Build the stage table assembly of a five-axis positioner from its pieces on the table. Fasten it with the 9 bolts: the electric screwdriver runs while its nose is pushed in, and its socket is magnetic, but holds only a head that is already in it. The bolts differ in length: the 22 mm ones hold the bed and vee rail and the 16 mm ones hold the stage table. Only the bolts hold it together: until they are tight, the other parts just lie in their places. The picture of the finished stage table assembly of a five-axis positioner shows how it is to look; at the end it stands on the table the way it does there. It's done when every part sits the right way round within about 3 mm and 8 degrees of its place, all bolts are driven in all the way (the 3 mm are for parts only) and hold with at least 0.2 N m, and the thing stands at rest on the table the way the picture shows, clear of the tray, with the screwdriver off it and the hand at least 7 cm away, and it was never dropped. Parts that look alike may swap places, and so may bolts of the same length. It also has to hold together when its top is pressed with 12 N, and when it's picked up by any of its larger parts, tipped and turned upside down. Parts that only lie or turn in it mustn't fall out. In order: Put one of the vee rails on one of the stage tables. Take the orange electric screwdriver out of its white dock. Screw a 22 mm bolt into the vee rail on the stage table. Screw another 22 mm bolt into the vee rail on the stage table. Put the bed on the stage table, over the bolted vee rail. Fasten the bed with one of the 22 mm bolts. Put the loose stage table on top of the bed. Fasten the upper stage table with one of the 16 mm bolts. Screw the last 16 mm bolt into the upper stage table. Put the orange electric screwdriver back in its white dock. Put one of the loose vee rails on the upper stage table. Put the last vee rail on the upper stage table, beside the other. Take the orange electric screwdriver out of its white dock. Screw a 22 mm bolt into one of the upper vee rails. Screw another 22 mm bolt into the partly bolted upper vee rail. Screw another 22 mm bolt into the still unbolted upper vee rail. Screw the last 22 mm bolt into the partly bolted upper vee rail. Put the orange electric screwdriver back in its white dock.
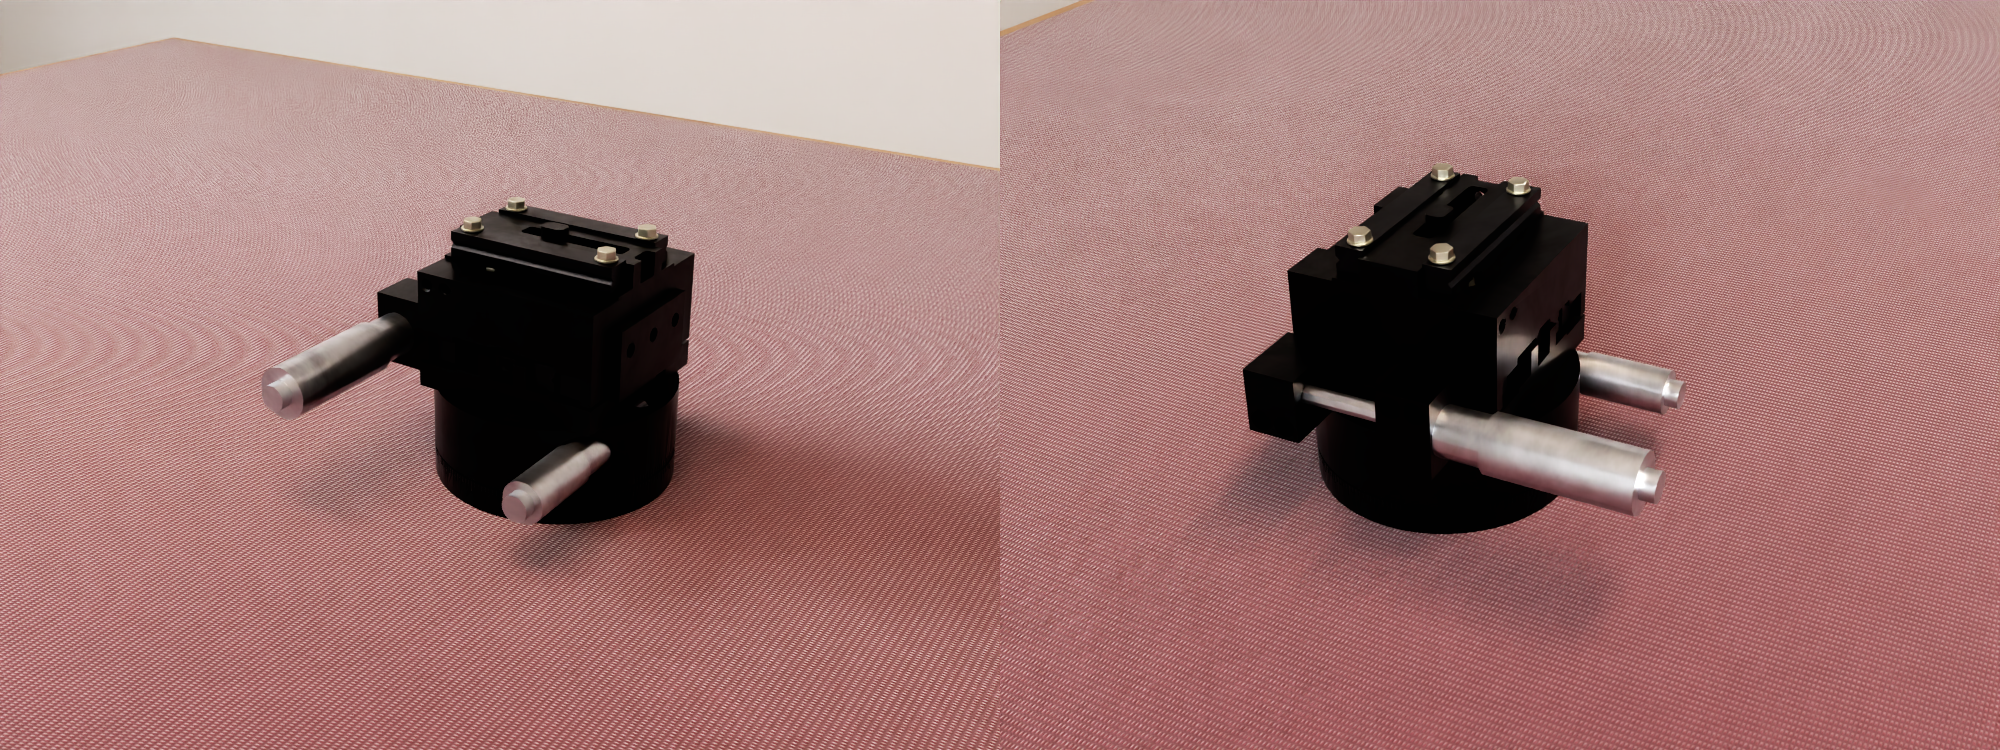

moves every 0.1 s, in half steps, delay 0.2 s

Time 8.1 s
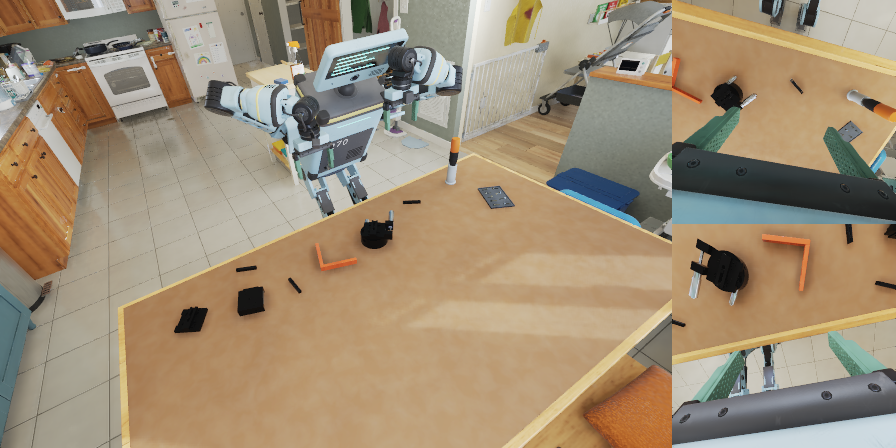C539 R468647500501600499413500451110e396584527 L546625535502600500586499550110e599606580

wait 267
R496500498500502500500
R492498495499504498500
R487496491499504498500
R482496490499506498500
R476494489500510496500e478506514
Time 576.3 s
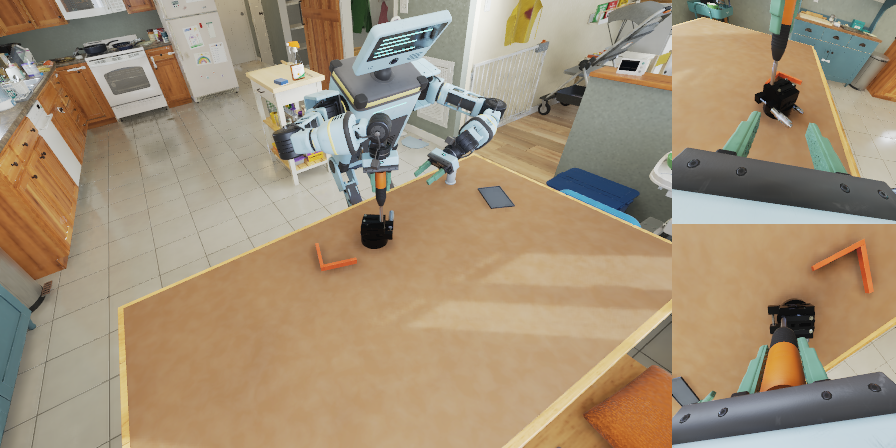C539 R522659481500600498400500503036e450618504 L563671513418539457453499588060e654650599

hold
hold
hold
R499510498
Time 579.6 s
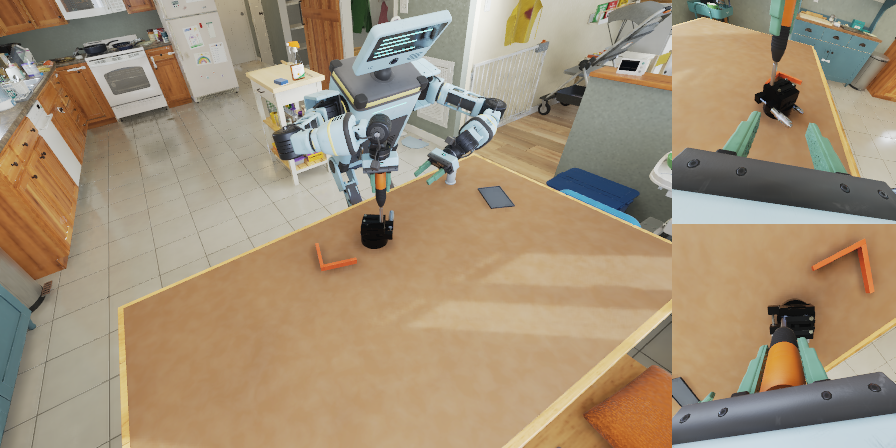C539 R522660481500600498400500503036e450619504 L563671513418539457453499588060e654650599

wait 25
R500500500 L517502508503500493500
R500486500e503488501 L540504522509500485500
R509478513501490502500 L563504538514500474500
R523472535500476500500 L579506552517500468500
R539476561500462500500 L588510562521500465500
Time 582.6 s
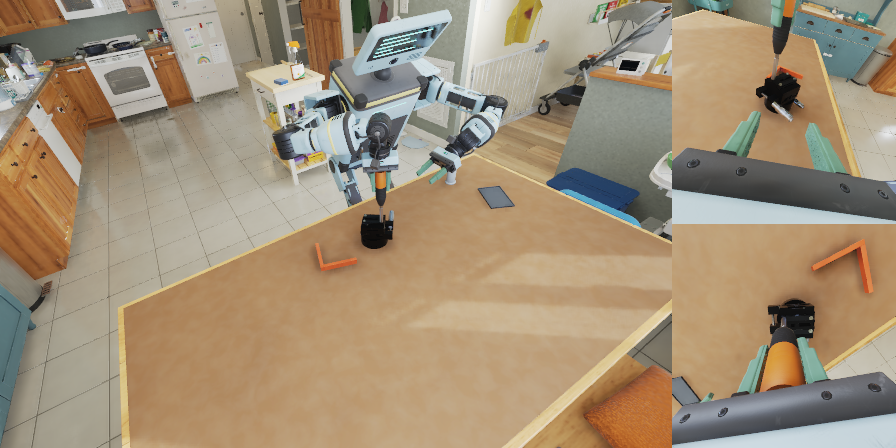C539 R522658480500600499400500503036e450618504 L567671515421544458453499588060e656646601

R553482578500452500500e535486492 L590508566521500465500
R559490588500446500500 L591508567519500464500
R558496594500446500500 L594506568519500464500
R556502595503446501500e556492490 L595508570521500463500
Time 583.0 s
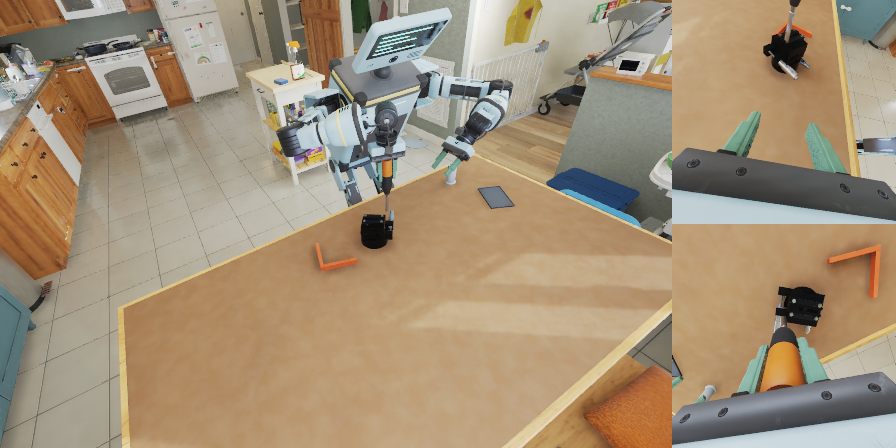C539 R530654492500600499403500476036e455615503 L586672528435568466452498588060e663633611

R555500593502444499500 L597504569521502463500
R558502594500444500500 L598504570521502463500
R561504594500444500500e580492498 L596504571523500462500
R558506594502444499500 L594504568523500459500e506472534
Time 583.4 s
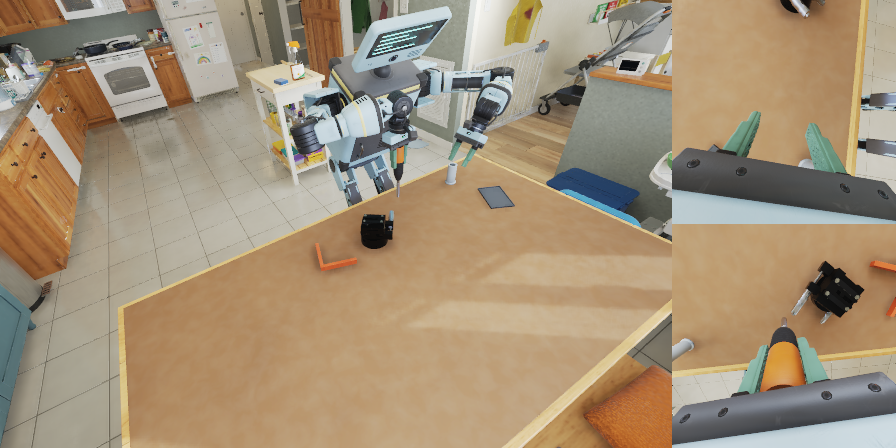C539 R542654513501600499422500438036e468613501 L606673543457587477452499588060e667624623

R555508593502442499500e585496507 L592504562523500459500
R553512590500440500500 L575510554522500464500
R553496582499440498500 L553494535515502469500
R538506563500448500500 L529502519512502478500
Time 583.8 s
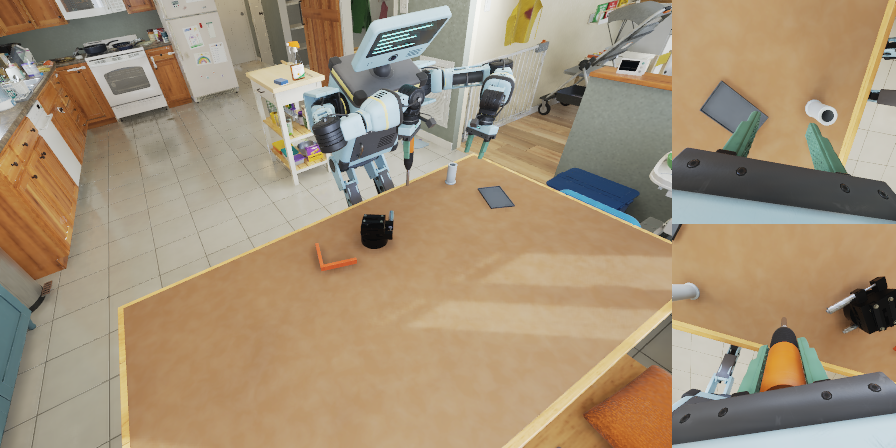C539 R555657534501600500456500410036e487613501 L627675557485599494451498587060e669619632

R526502536502460499500 L510500505
R513500516502478499500
R505498504500492500500
hold
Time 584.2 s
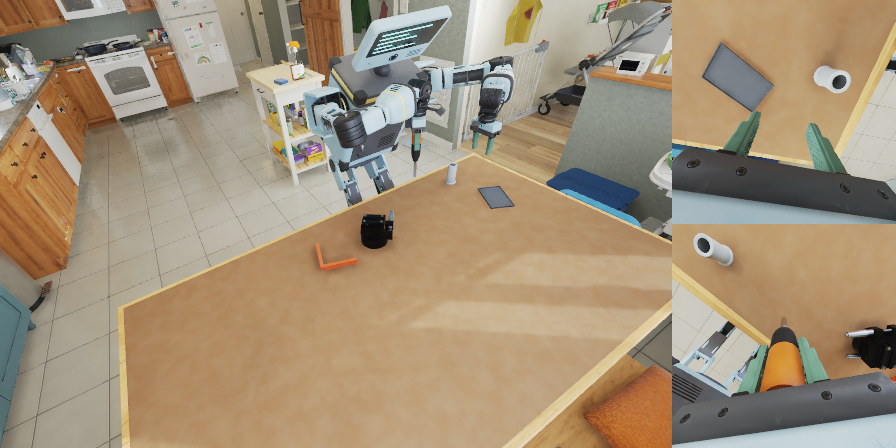C539 R564657548501600500494500400036e501613504 L635675562500600501452499588060e668617632

hold
hold
B500501500
B500504500
B500510500
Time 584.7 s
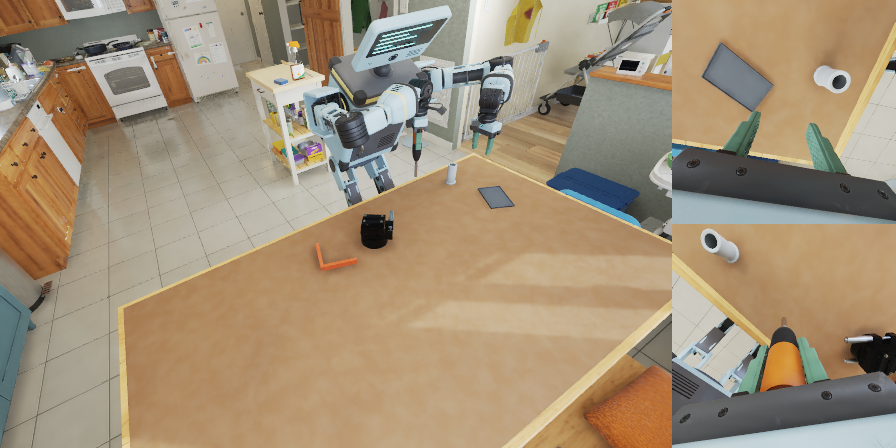C539 R565657549501600500498500400036e502613505 L634674562500600501452499588060e668617632

R501498502 B500515500
B499520500
B499524500
B500528500
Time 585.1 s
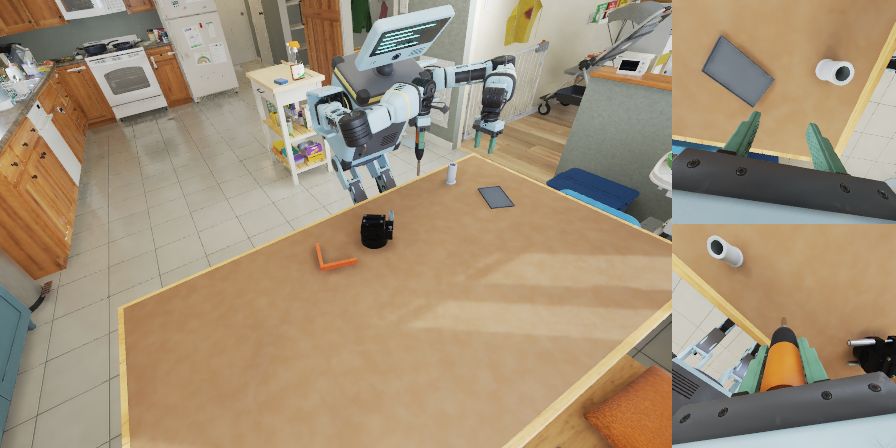C539 R569657551502600500498500400036e505613507 L639674565501600501452499588060e672617634

B500531500
B499533500
B499534499
B499535499
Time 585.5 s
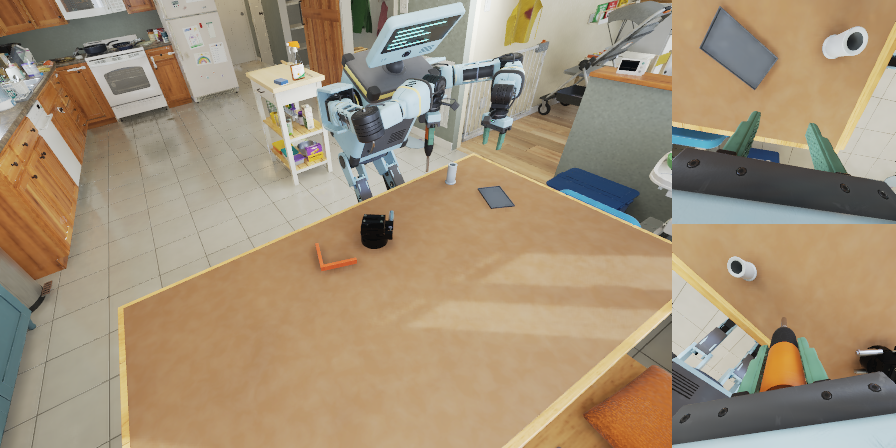C539 R580657557501600500497500400036e516613513 L650675571500600501452499588060e682617640

B499536500
B500535500
B500533500
B499530500
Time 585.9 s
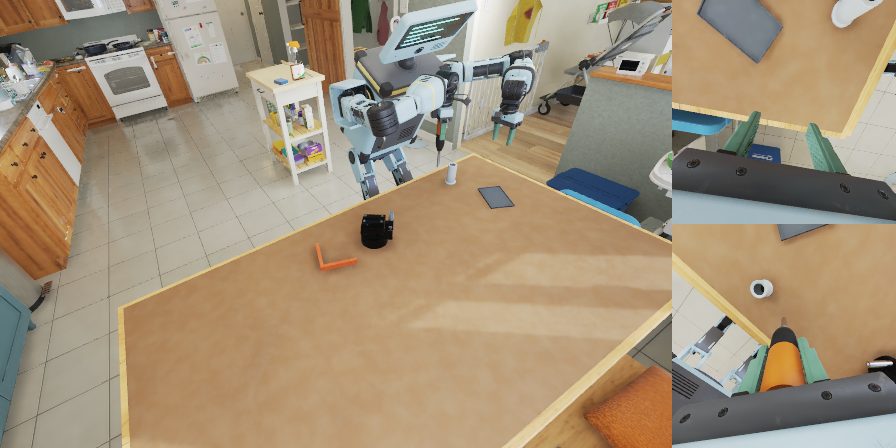C539 R594657565501600500497500400036e529613521 L663674579500600501452499588060e696617647

B499528500
B500524500
B500520500
B500516500
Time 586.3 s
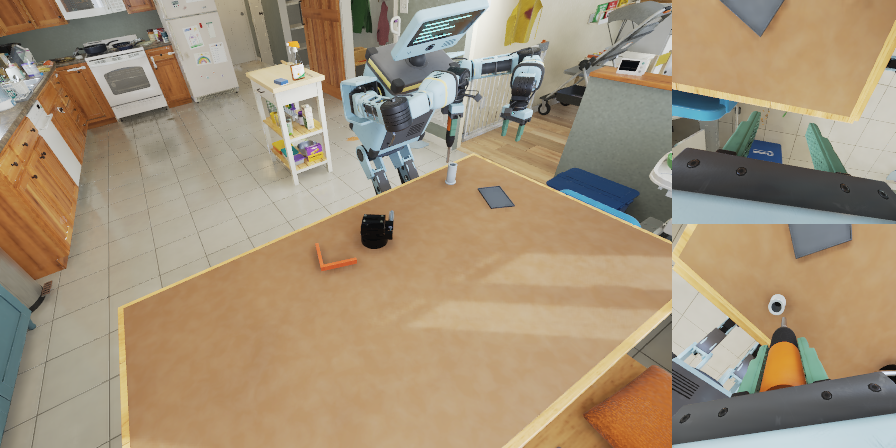C539 R605657572501600500497500400036e541613528 L675674586500600501452499588060e708617654

B500511500
hold
hold
hold
